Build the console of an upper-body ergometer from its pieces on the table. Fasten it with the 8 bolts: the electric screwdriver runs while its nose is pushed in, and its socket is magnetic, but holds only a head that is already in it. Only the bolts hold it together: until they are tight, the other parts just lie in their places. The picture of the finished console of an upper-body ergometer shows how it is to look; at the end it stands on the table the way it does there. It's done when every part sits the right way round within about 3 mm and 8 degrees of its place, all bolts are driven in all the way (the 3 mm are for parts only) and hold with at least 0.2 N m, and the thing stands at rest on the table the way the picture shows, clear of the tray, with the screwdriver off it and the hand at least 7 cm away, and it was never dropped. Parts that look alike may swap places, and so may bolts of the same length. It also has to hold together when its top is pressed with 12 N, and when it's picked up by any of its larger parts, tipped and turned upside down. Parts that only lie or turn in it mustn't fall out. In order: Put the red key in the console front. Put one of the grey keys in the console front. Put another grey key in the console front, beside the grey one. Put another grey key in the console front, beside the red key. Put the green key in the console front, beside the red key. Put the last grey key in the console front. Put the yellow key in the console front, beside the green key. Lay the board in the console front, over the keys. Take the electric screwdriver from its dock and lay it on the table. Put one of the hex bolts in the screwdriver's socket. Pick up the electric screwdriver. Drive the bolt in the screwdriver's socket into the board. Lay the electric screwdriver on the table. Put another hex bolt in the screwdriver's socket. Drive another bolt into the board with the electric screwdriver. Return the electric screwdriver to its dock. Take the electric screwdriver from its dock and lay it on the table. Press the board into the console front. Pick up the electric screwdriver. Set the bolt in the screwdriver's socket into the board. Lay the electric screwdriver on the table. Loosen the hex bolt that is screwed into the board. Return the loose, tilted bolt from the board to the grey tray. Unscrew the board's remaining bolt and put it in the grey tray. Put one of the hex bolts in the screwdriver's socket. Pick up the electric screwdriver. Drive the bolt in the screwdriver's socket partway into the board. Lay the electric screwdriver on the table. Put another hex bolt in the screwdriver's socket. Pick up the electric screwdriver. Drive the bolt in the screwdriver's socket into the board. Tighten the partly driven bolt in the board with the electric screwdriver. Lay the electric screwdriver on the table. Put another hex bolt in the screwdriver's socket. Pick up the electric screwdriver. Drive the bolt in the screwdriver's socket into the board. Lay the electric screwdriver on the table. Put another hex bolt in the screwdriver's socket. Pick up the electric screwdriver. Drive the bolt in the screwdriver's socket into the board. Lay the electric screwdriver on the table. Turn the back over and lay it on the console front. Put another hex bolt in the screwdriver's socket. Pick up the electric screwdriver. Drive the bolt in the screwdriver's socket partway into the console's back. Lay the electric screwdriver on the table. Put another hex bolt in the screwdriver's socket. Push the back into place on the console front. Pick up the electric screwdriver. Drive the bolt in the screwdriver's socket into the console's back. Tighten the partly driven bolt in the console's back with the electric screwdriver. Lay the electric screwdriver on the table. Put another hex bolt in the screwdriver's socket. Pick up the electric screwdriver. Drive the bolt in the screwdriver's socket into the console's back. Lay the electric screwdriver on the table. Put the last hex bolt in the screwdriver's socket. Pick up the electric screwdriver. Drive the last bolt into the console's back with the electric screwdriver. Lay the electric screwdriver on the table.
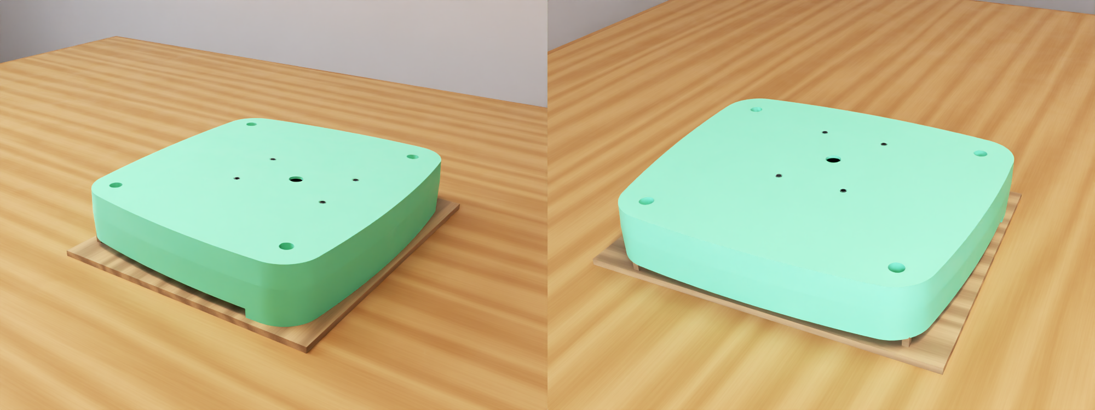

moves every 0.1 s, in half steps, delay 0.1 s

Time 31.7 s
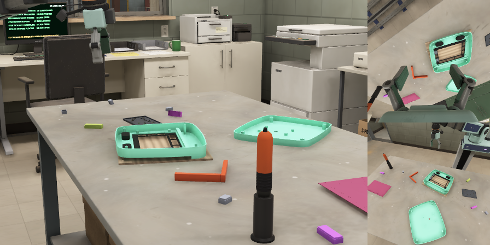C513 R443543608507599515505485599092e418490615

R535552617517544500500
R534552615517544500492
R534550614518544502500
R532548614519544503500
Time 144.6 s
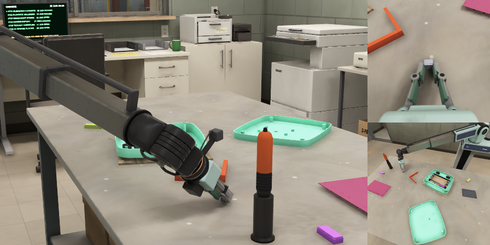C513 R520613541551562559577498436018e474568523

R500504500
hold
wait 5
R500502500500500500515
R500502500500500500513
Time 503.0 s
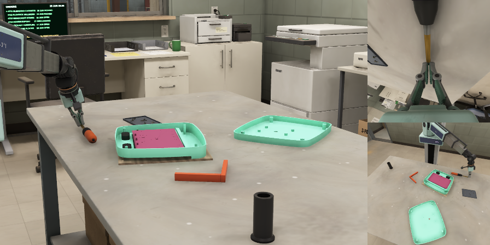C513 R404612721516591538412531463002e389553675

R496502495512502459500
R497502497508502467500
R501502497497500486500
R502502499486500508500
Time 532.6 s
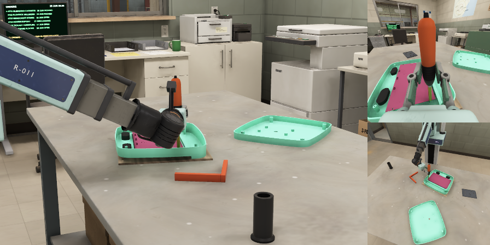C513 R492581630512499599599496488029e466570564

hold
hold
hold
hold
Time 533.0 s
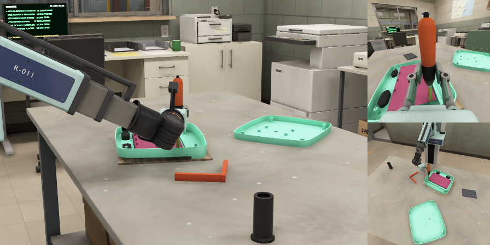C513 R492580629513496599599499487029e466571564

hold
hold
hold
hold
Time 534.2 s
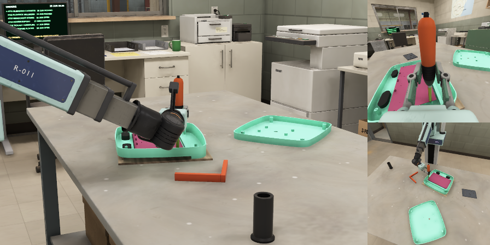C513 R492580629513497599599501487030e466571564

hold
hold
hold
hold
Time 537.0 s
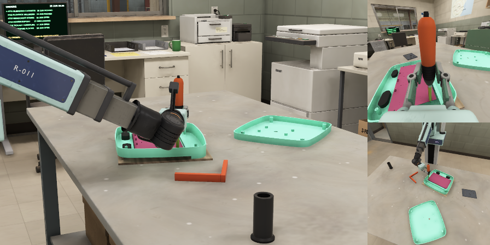C513 R492580629513497599599501487029e466571564

hold
hold
hold
hold
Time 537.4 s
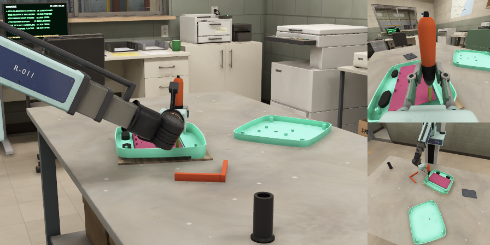C513 R493580629513496599599501487029e466571564

hold
hold
hold
hold
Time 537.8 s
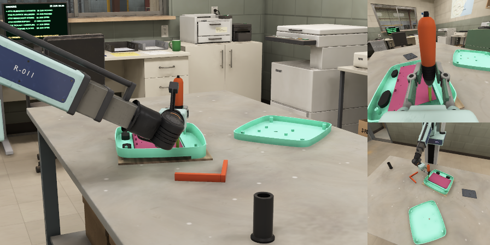C513 R492580629513497599599501487029e466571564

hold
hold
hold
hold
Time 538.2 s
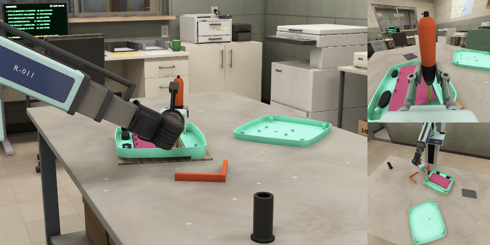C513 R493580629513497599599501487029e466571564

hold
hold
hold
hold
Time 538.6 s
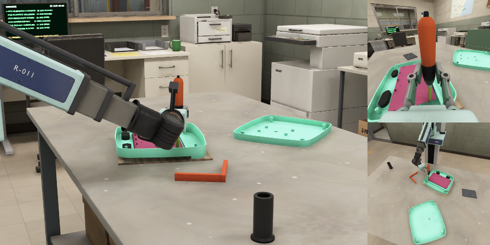C513 R492580629513497599599501487029e466571564

hold
hold
hold
hold
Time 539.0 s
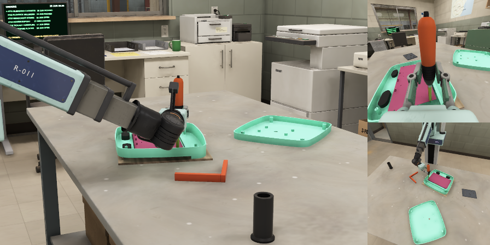C513 R492580629513497599599501487029e466571564

hold
hold
hold
hold
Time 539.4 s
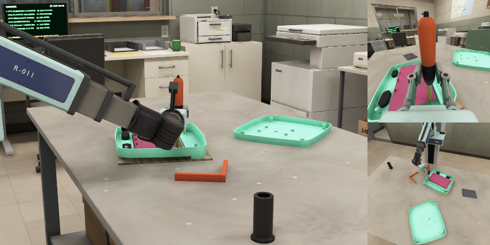C513 R492580629513497599599501487029e466571564

hold
hold
hold
hold
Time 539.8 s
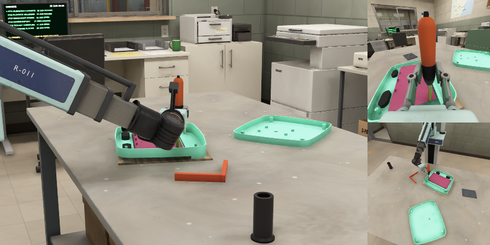C513 R492580629513496599599501487029e466571564

R499502503
R499500503
R499500503
R499500503
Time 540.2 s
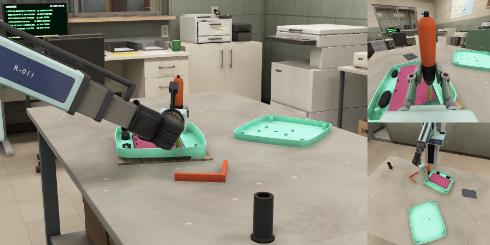C513 R493580629513497599599501487029e466571564

R499500503
hold
hold
hold
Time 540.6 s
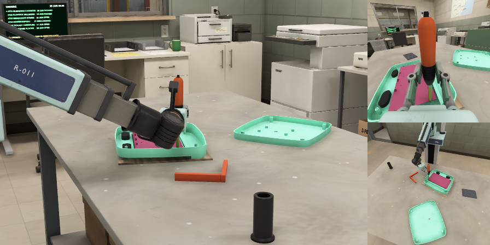C513 R492580629513497599599501487029e466570564

hold
hold
hold
hold
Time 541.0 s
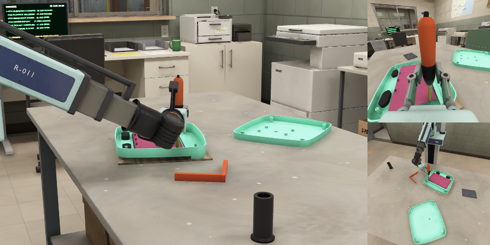C513 R492580629513497599599501487029e466571564

hold
hold
hold
hold
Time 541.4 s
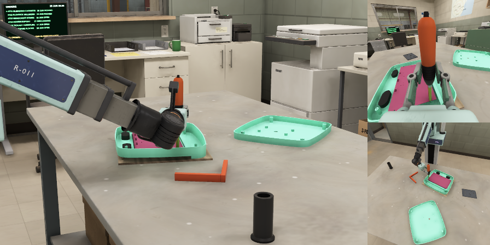C513 R492580629513497599599501487029e466571564

hold
hold
hold
hold
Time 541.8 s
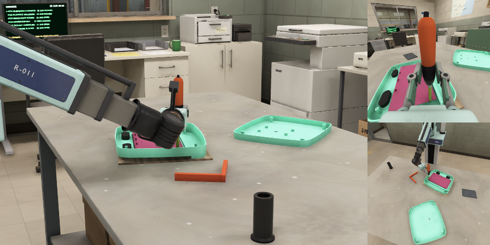C513 R492580629513497599599500487029e466570564

hold
hold
hold
hold
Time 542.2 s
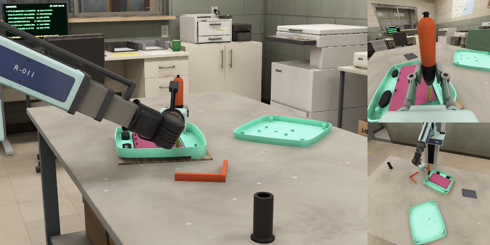C513 R492580629512497599599501488029e466571564

hold
hold
hold
hold
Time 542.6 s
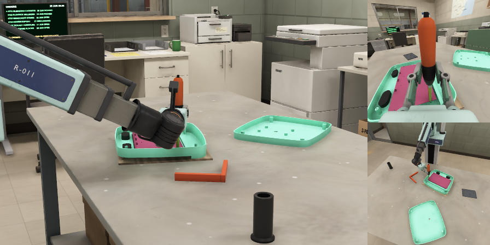C513 R492580629512497599599500488029e466570564

hold
hold
hold
hold
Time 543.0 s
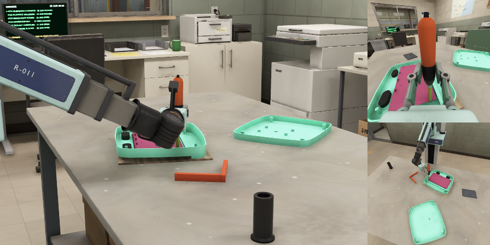C513 R492580629513497599599500487029e466570564

hold
hold
hold
hold
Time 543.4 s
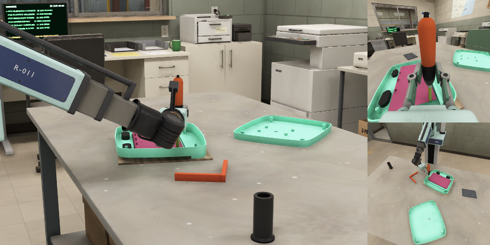C513 R492580629512497599599500488029e466570564

hold
hold
hold
hold
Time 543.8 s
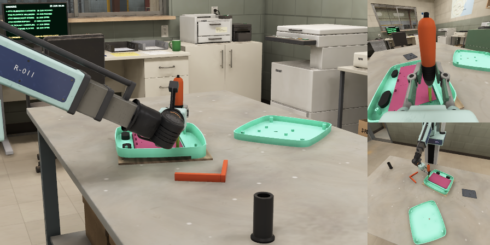C513 R492580629513497599599500487029e466570564

hold
hold
hold
hold
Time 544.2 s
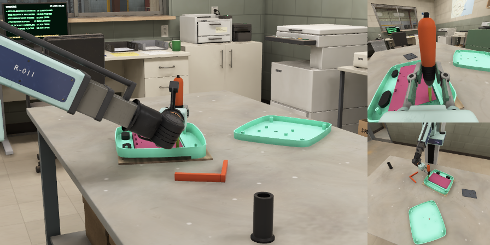C513 R492580629513497599599501487029e466570564

R498502501497500497500
R500500500497500499500
R500500500498498501500
R500500500498500501500
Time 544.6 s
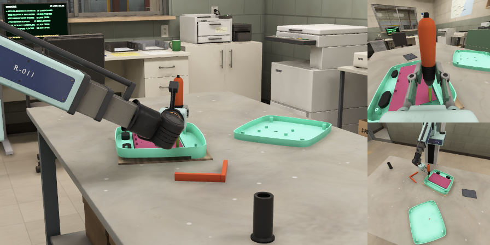C513 R492580629513496599599501487029e466571564

hold
hold
hold
hold
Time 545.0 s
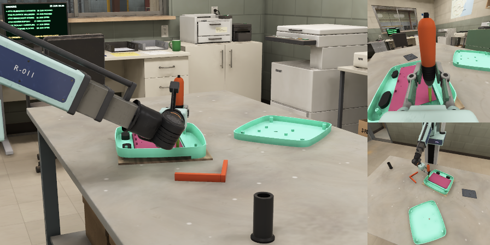C513 R493580629513496599599502487029e466571564

hold
hold
hold
hold
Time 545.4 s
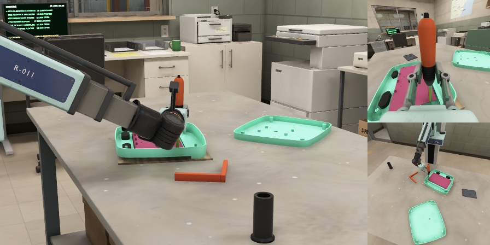C513 R493580629513496599599502487029e466571564

hold
hold
hold
hold
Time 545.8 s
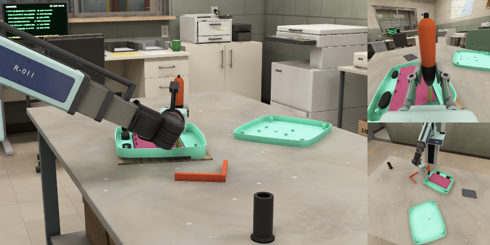C513 R493580629513496599599502487029e466571564

hold
hold
hold
hold
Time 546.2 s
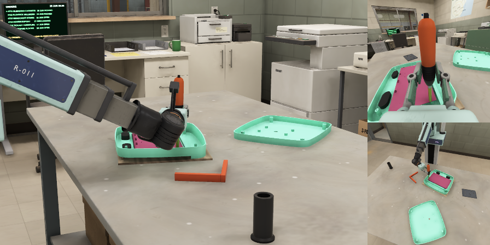C513 R493580629513496599599502487029e466571564

hold
hold
hold
hold
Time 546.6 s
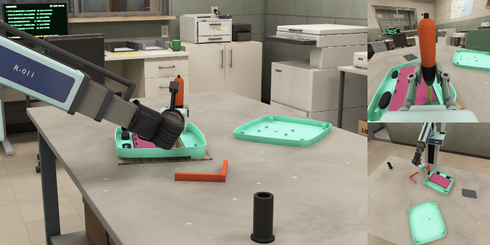C513 R493580629513496599599502487029e466571564

hold
hold
hold
hold
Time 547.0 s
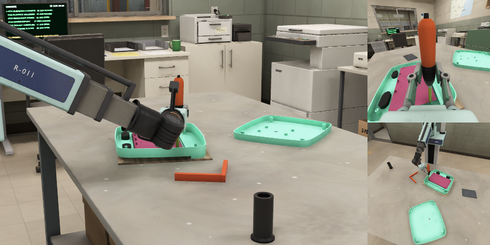C513 R493579629513496599599502487029e466571564

hold
hold
hold
hold
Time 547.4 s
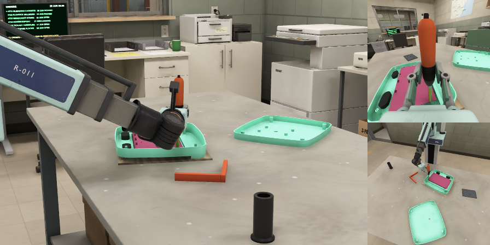C513 R493580629513496599599502487029e466571564

hold
hold
hold
hold
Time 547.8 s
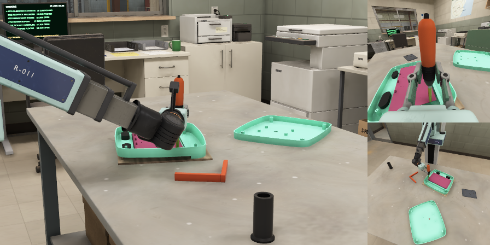C513 R493580629513496599599502487029e466571564

hold
hold
hold
hold
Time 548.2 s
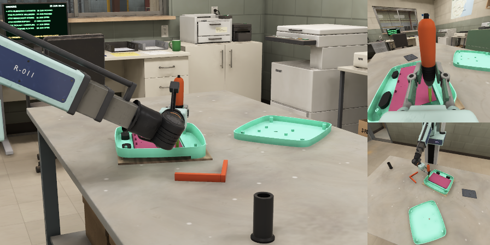C513 R493580629513496599599502487029e466571564

hold
hold
hold
R500502500497500499500
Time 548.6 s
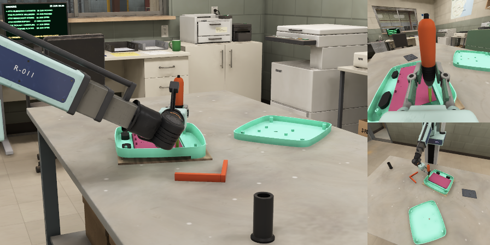C513 R493579629513495599599502487029e466571564

R502500499498500501500
R502500499501500502500
R503500501501500502500
hold
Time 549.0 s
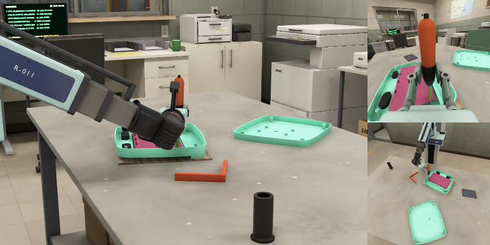C513 R493579629513495599599503487029e466571564

R503498501
R500498500
R500496500500500500500
hold
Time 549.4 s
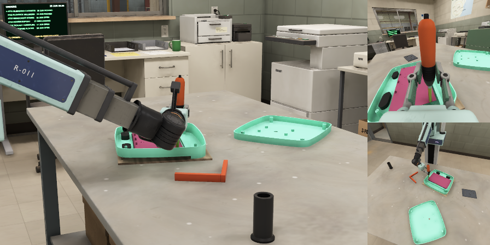C513 R493579629513495599599503487029e466571564

hold
hold
hold
hold
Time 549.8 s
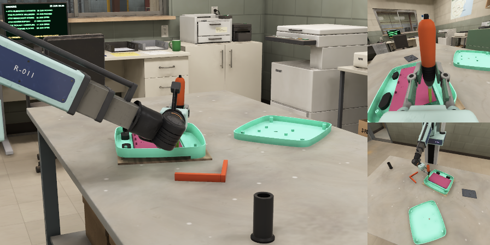C513 R493579629513495599599504488029e467571564

hold
hold
hold
hold
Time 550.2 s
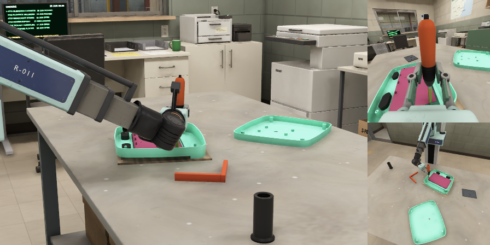C513 R493579629513494599599504487029e466571564

hold
hold
hold
hold
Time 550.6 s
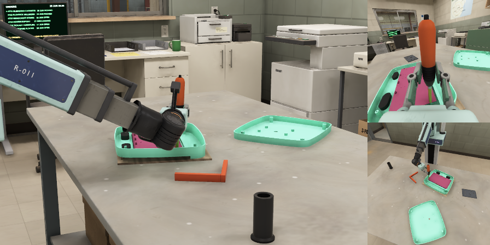C513 R493579629513495599599504487029e466571564

hold
hold
hold
hold
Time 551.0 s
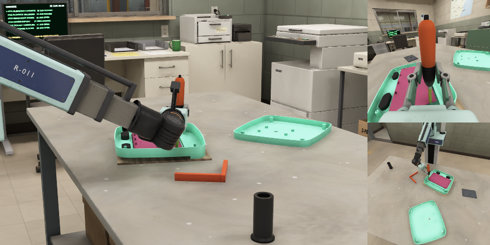C513 R493579629513495599599504487029e466571564

hold
hold
hold
hold
